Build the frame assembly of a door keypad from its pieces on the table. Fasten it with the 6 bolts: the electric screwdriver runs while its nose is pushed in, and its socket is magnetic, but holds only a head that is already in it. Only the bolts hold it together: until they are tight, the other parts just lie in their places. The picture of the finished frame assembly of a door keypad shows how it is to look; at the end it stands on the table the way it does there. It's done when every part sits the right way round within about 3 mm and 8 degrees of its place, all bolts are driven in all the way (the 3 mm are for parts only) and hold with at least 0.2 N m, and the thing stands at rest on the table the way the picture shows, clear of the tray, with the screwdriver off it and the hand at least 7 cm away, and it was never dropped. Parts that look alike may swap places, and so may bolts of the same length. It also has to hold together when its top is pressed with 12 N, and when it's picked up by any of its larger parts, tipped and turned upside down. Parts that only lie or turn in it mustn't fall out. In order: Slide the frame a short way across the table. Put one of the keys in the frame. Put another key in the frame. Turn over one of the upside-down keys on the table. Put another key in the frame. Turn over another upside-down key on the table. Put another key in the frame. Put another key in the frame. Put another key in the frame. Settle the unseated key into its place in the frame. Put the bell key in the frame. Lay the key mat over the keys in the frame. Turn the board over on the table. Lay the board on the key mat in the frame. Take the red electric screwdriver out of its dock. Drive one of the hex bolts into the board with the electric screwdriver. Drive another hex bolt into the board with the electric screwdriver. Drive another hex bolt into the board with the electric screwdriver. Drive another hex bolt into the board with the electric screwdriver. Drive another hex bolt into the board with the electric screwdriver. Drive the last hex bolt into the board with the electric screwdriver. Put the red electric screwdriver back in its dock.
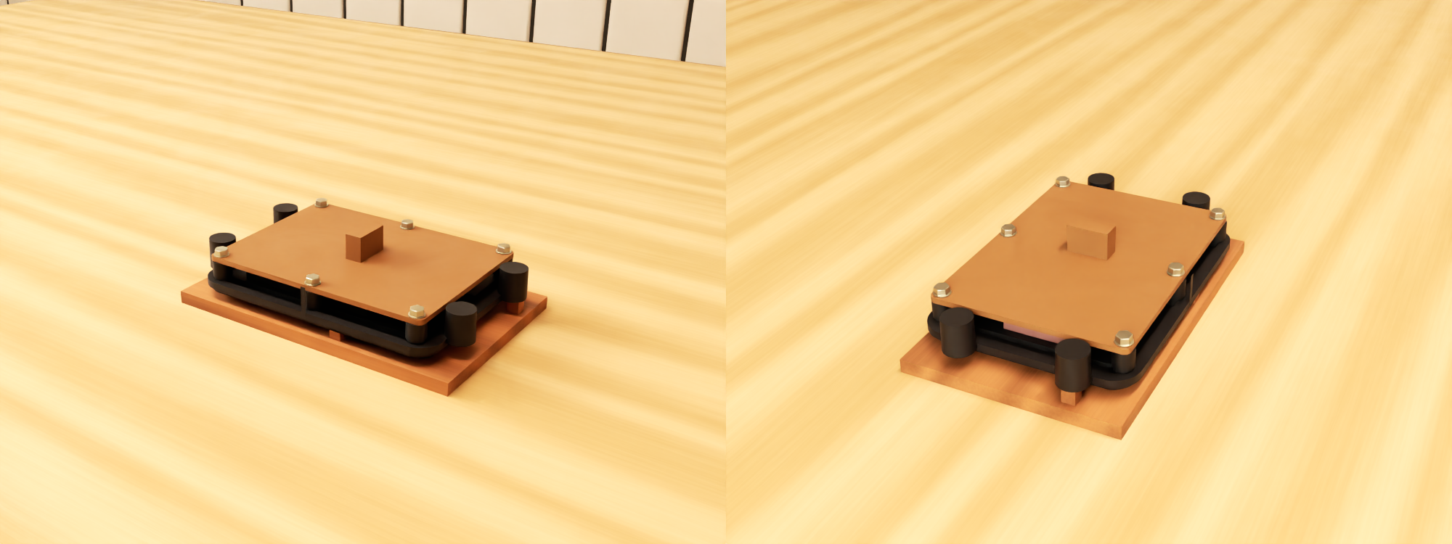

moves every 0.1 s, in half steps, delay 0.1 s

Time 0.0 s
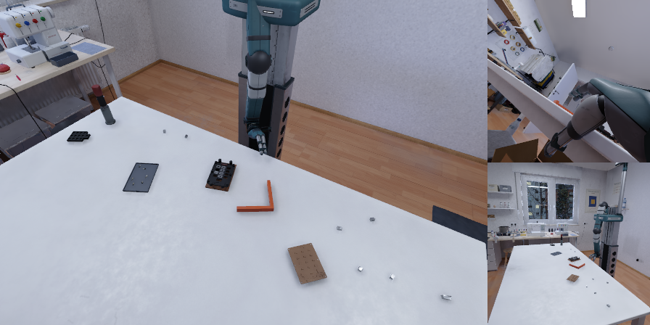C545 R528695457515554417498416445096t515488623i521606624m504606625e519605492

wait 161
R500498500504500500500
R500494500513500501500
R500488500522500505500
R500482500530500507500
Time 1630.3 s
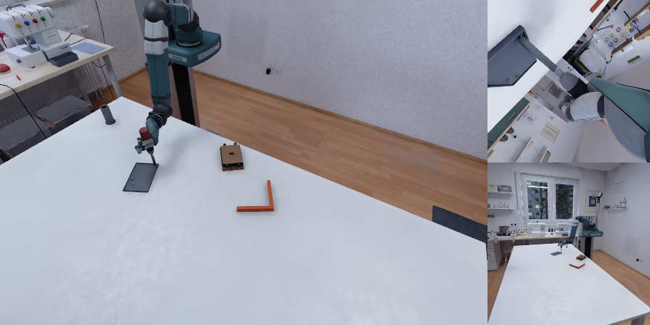C545 R403659428429500430570494429000t535565602i520540565m505540564e425574518

R500488500
R506490500
R512490498500498500500m500504496
R513492495
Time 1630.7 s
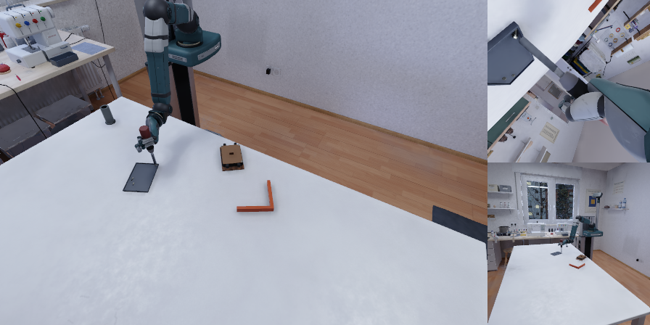C545 R404657428429500429571494430000t535565602i520540565m506540564e425573519

R513494495499498498500
R511498496
hold
R503498501502500499500
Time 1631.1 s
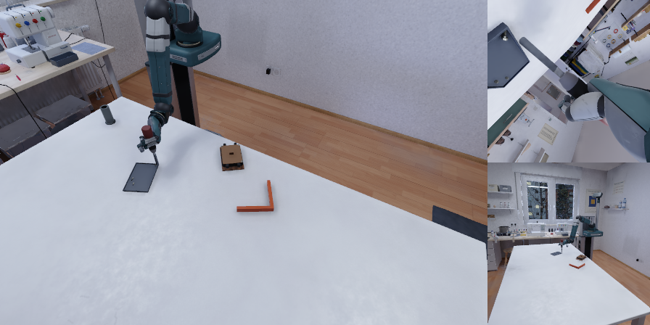C545 R407656427430500428572493431000t535565602i520540565m505540563e427572519

R501498502
hold
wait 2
Rm500505497
hold
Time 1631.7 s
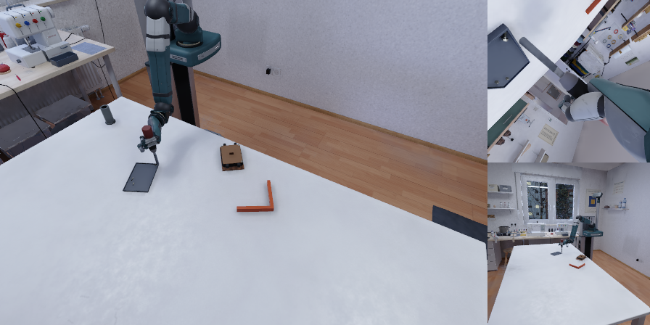C545 R407656427430500428572494431000t535565602i520540565m505540563e427572519

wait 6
Rm501504497
hold
hold
hold
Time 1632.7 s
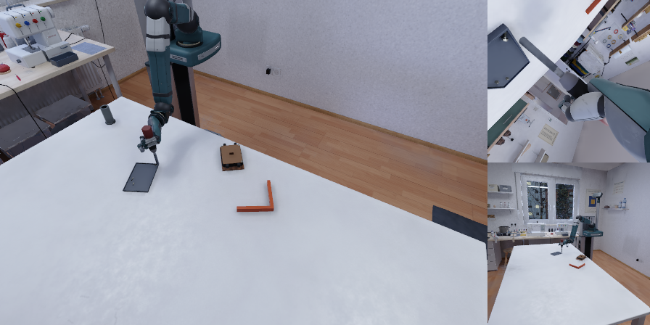C545 R407656427430500428572494431000t535565602i520540565m506540564e427572519

hold
hold
hold
Rm500505496
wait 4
Rm499505497
hold
hold
R497500497501500497500
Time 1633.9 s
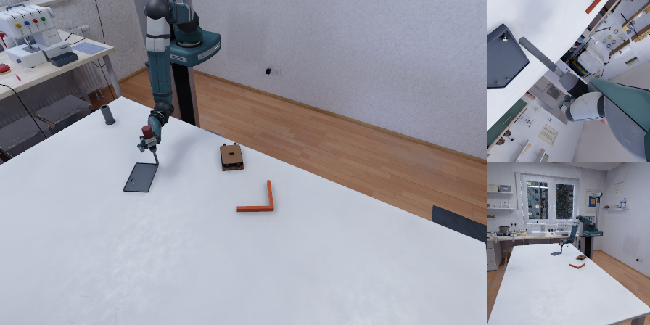C545 R407656427430500428572494431000t535565602i520540565m505540564e427572519

R490502491508502493500
R482506485516502486500
R474510479521504482500m501504496
R471514476523506479500
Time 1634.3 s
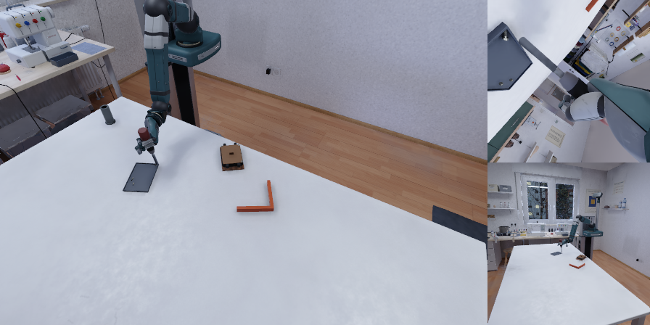C545 R404658424430510430570494429000t535565602i520540565m505540564e426571519

R471516476524506479500
R472520480526508478500
R471522485526508476500
R472522486526510476500
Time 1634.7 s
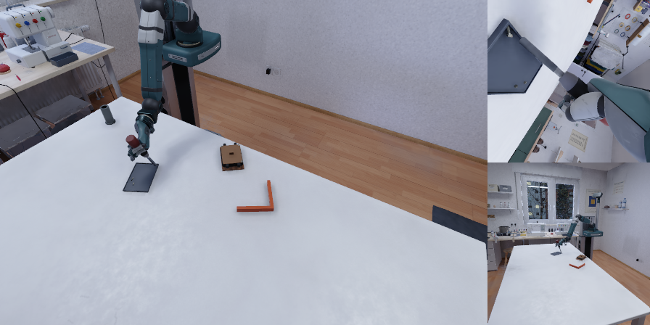C545 R397663420429533438565497424000t535565602i520540565m506540564e423569521

R475524488526510476500
R475524490526510478500
R473526490524512479500
R474526492524512477500
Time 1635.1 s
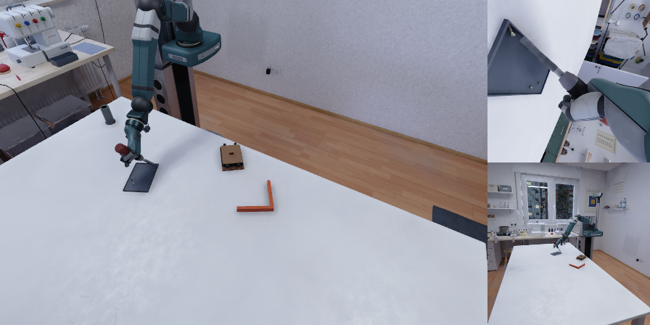C545 R390670417432555452559502419000t535565602i520540565m506540564e420570521

R477526495524514479500
R478526499523514479500
R479526501523514479500
R482526502521514482500
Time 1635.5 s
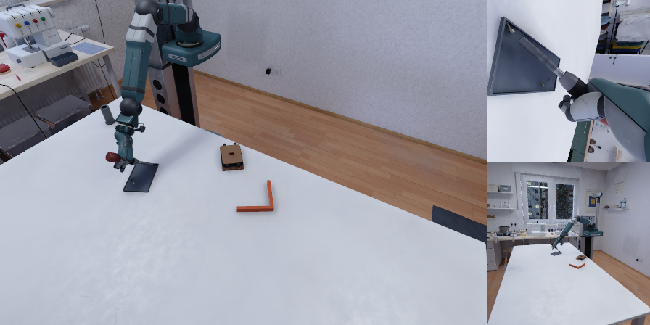C545 R385677417437572469551508414000t535565602i520540565m506540564e417574520

R486520503517512483500m500505497
R491518505514510487500
R500516506
R508514506503500497500
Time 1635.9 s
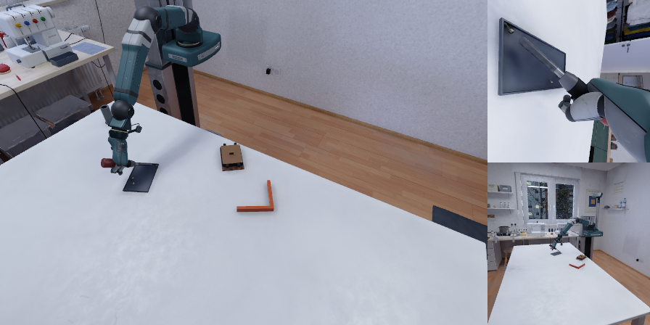C545 R381683419443581484545514412000t535565602i520540565m505540564e415580519

R508506504
R504500501m500505496
hold
hold
hold
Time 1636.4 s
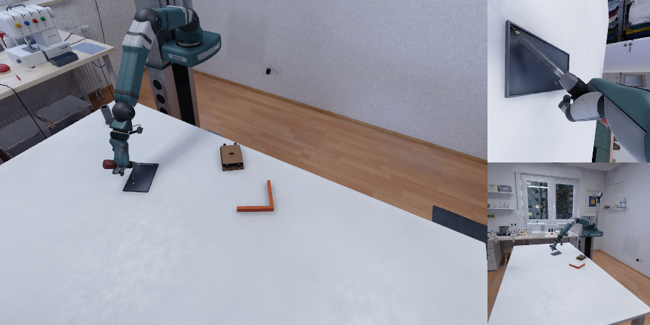C545 R382684419444581485545514412000t535565602i520540565m505540564e415581518

R503498501
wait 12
Ri501508493
hold
hold
hold
hold
hold
hold
hold
hold
hold
hold
hold
Ri501509494
hold
hold
hold
